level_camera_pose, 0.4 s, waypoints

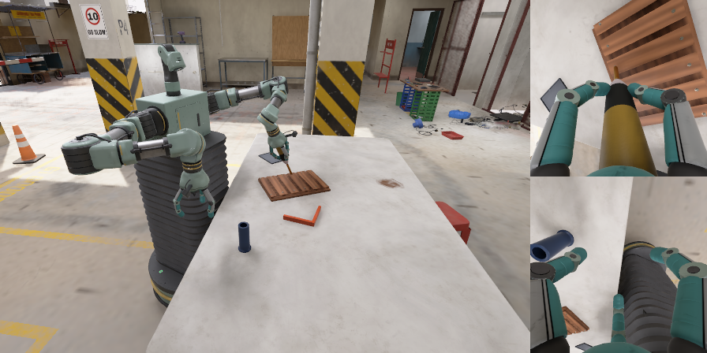R -229 533 779, -1 100 1, -84 -1 54, 96, tips 0 -56 147, 48 28 147, -49 28 147. L 94 556 1271, 35 90 26, 43 9 -90, 30, tips 0 23 145, 19 -10 145, -20 -14 146. Base. Camera 702, 0 47 88, 100 0 0
R443633445499600501416499554096t500500500i500500500m500500500 L523639568535590526543509410030t500500500i500500500m500500500 B500500500

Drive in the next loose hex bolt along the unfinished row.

R443633445500600501416499554096 L524633569526595516542504409015t500469481i463519470m538525469
